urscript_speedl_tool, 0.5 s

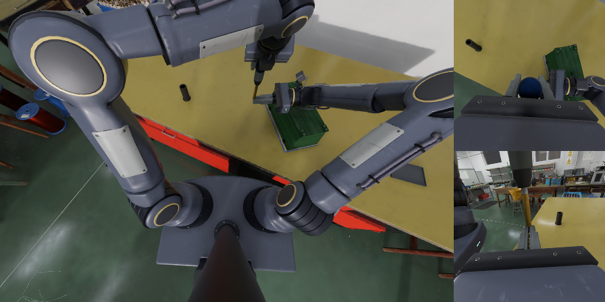R 113 470 417, -98 17 5, 5 0 100, 2. L 104 329 426, 3 87 49, 100 -1 -5, 35. Base. Camera 1469, 0 92 39, 100 0 0

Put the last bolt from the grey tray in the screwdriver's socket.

speedl(in_tool([0.002, 0.000, -0.002, -0.01, -0.01, 0.01]), a=5) # right
rq_move(255) # right
speedl(in_tool([0.000, 0.000, 0.000, 0.00, 0.00, 0.00]), a=5) # left
rq_move(255) # left
set_base([0.000, 0.000, 0.000])
